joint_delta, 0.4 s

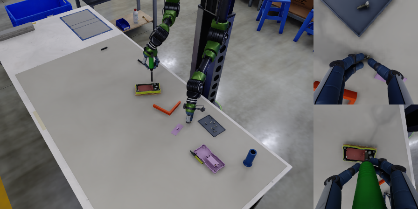R joints -39 3 94 -33 -76 -120, 456 14 945, -1 1 -100, -95 32 2, 21, tips 0 -19 145, 12 18 146, -12 20 147. L joints 24 2 66 -15 -29 -158, 462 409 777, 0 0 -100, 81 59 0, 8, tips 0 13 145, 12 -12 147, -12 -12 147. Torso joints 796. Base. Camera 1236 1101 1995, -42 -55 -73, -80 61 0

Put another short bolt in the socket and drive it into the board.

R500500501500499499485t500510497i500495498m500489497 L498498501496502505499t500499500i500502500m500502500 B500500500
